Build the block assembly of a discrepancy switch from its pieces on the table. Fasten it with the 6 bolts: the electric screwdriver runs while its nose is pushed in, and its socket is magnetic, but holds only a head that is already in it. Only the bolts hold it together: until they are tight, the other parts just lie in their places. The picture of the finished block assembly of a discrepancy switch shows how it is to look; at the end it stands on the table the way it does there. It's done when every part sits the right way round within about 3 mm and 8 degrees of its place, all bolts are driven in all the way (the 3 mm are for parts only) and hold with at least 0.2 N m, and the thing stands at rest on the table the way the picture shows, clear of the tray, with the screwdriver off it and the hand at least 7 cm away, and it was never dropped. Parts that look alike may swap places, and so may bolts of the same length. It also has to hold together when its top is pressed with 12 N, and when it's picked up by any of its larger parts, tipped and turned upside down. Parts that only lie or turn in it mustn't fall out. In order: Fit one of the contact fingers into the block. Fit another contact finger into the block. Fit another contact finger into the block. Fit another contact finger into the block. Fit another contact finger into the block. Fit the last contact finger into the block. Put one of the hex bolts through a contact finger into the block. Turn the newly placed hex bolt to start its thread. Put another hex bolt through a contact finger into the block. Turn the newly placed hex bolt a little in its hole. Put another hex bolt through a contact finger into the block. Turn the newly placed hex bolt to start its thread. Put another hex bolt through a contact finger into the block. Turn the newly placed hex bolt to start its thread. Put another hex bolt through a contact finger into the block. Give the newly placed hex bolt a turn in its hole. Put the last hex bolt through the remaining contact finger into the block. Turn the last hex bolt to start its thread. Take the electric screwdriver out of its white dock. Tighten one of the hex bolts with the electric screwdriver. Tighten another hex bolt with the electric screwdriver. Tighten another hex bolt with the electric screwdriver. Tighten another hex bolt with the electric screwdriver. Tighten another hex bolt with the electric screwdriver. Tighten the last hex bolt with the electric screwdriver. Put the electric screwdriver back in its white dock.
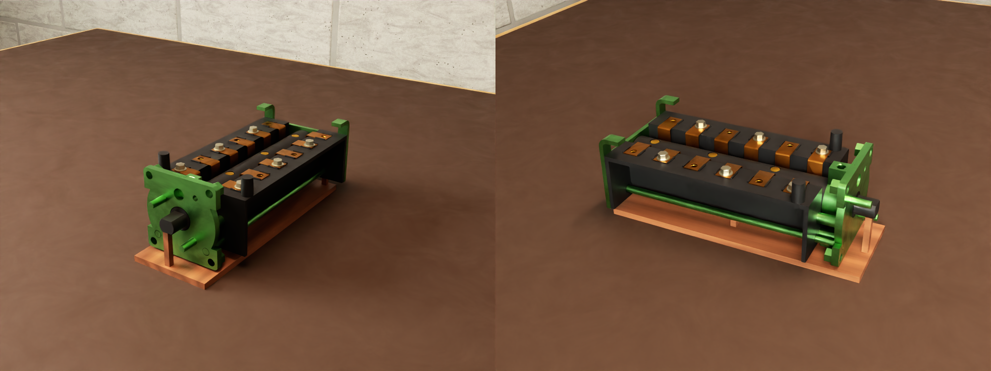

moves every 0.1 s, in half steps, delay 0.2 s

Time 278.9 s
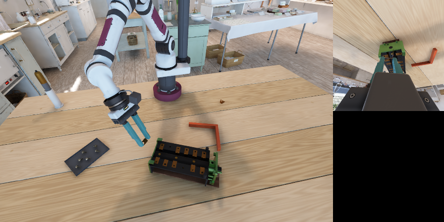C542 R485601325546586476551497586024

R588500461480476458500
R583510465479476461500
R570522474483480466500
R541532485486488478500
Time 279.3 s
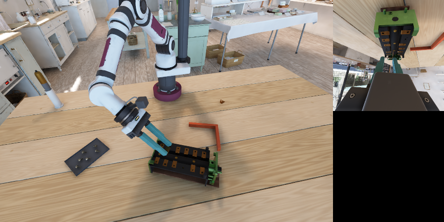C542 R504600316573564476533498594024

R517530493491494487500
R505516496
R500506500
hold
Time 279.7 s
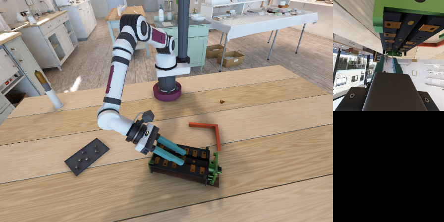C542 R512605313584550478525502597024

hold
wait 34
R500502500
R501512502
R501522502
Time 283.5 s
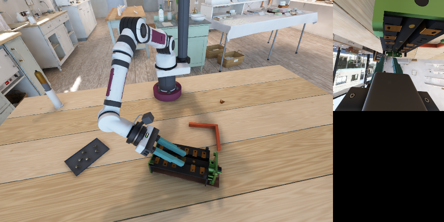C542 R512606313583550478525502597024

R500526497
R498526494
R499520496
R500514497
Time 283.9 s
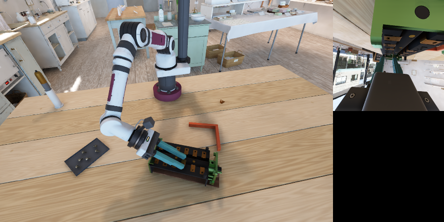C542 R512611312584550478524502597024

R499508498
R500506500
R500504500
R500504500
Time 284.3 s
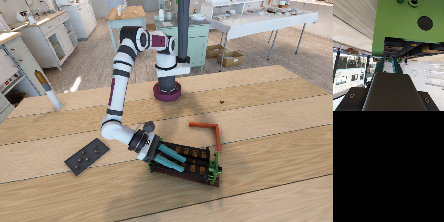C542 R512614312583550478525502597024

hold
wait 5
R500500500500500500514
R500500500500500500503
hold
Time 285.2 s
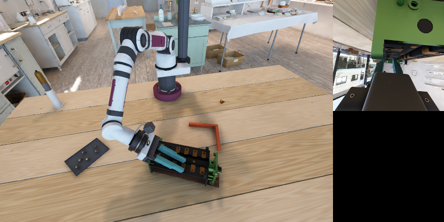C542 R512614312583550478525502597024

hold
R500500500500500500494
hold
hold
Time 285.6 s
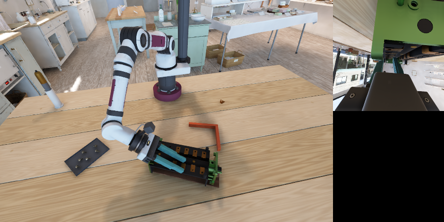C542 R512614312583550478525502597027

R500500500500500500496
hold
hold
hold
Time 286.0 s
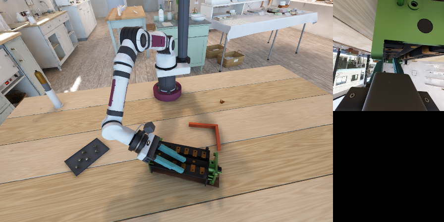C542 R512614312583550478525502597027

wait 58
R500496500
R500490500
R500482500
R501474502
R509464509498496501500
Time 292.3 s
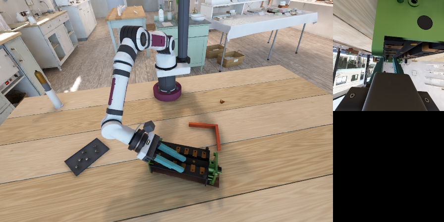C542 R512612312583551478525502597027

R520458520497492502500
R535464541497486502500
R554478565497480502500
R562490579500476503500
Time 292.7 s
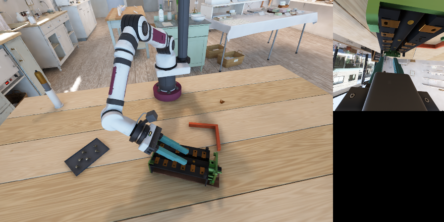C542 R516604317584552481520504598027

R562498586500474503500
R562504589500474503500
R557508589501476502500
R553510590503476500500
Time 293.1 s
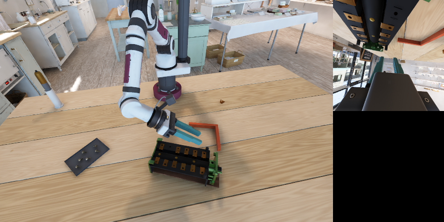C542 R530603335584554495502506600027

R550514592501474502500
R546516595501474502500
R544518594502474503500
R541520594502472503500
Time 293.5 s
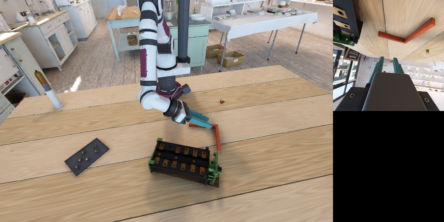C542 R542606356583555509485506599027

R536522595503472500500
R533524597503474500500
R531526601502474503500
R528528601502472503500
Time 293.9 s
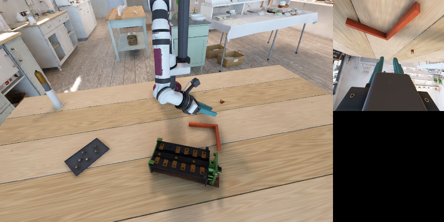C542 R550611376579557525467505594027

R527530599502472503500
R530534592502472503500
R531536584501472504500
R530534565500478503500
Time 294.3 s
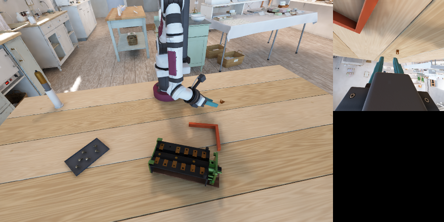C542 R557618398570558541448503586027

R528530542501488502500
R518520522
R507508507500498500500
hold
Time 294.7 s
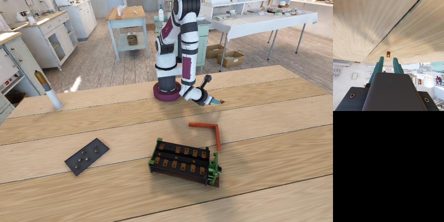C542 R563624408565559548440501580027

hold
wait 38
R505504504
R517514513
R524520520500502500500
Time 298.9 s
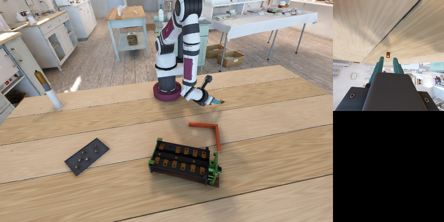C542 R564624409564559548439501579027

R526524523
R524522520
R519518513
R514512509
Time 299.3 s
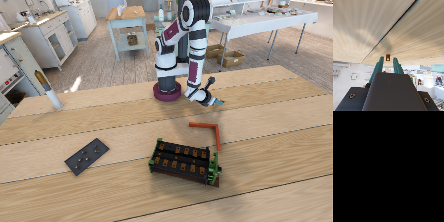C542 R569629413565559548440501580027

R509508509
R505504504
R503502500
R501502502
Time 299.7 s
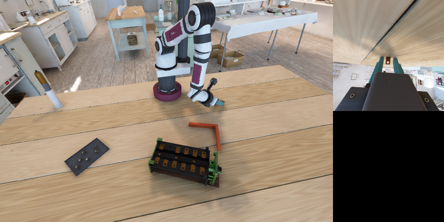C542 R571631415565559548440501580027

hold
hold
R500500500500500500494
hold
hold
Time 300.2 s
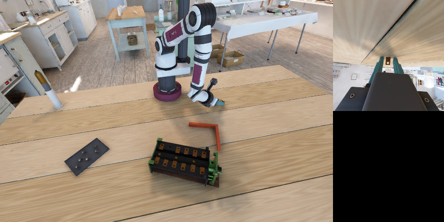C542 R572632415565559548440501580027

hold
R500500500500500500494
hold
R500500500500500500495
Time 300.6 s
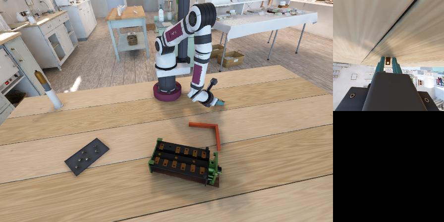C542 R572632415565559548440501580015

hold
R500500500500500500496
hold
R500500500500500500496
R500500500500500500504
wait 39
R500498500
R500490500
R500480500
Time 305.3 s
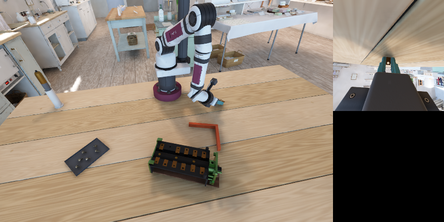C542 R572631415565559548440501580013

R493468500498496501500
R482458498496488505500
R455458488491478514500
R431462476482470523500
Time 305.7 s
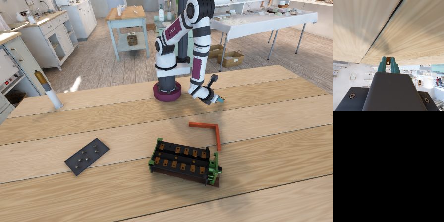C542 R570625415562562549437502578013

R416470462475470530500
R412478450472474533500
R415484440469478532500
R419488435467484533500
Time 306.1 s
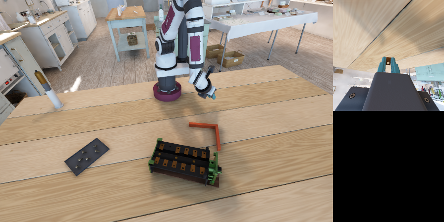C542 R552618408539580547423500564013

R422488433466488532500
R424484429467490529500
R428480424466492527500
R431478424466494527500
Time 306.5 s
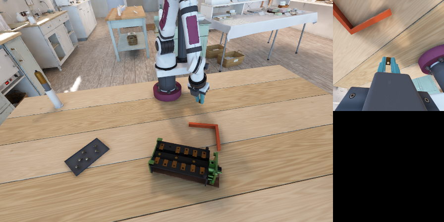C542 R535615393516595528417497556013

R434474422466496527500
R436472418464496526500
R437470417463496524500
R439468419463496524500
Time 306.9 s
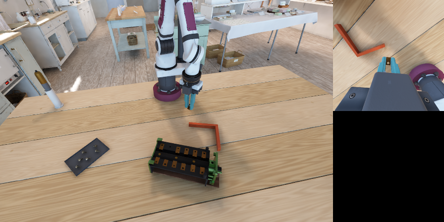C542 R520610376497600503416496554013

R443468418462496523500
R446468415462494523500
R451466415462492520500
R456466411461490518500
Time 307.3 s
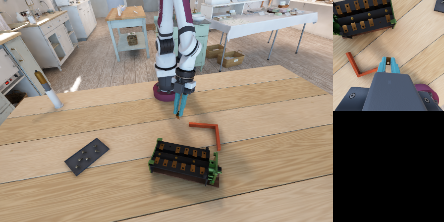C542 R506602356480594473415497552013

R462476407463484517500
R472488404466476515500
R490512418474470509500
R508536440485466503500
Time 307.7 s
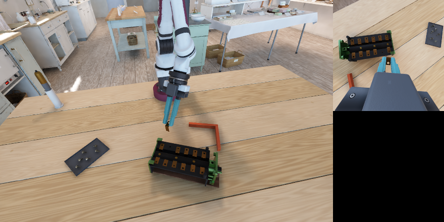C542 R499599339476584451409499542013

R514544468496474501500
R509538489502484499500
R505522496
R503508500
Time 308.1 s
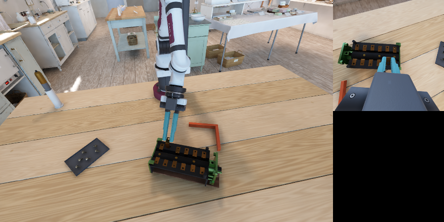C542 R500607330485581443403499525013

hold
hold
hold
hold
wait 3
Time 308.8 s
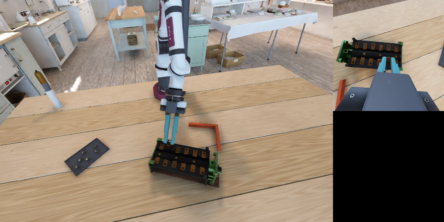C542 R501608330485581443403499524013

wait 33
R500508500
R500518500
R500524500
R501524504
R502522506
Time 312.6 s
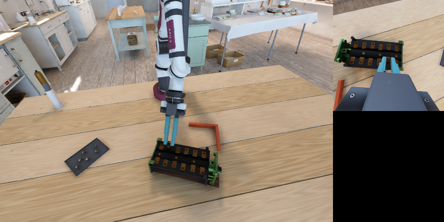C542 R501611330485581443403499524013

R502516503499498498500
R501510502
R500506500500500500500
R500504500
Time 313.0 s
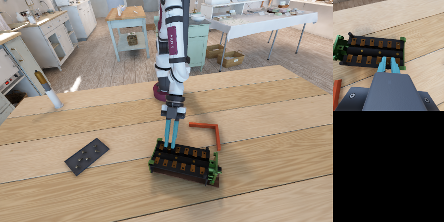C542 R501615331486580442403500523013

R500504500
hold
hold
hold
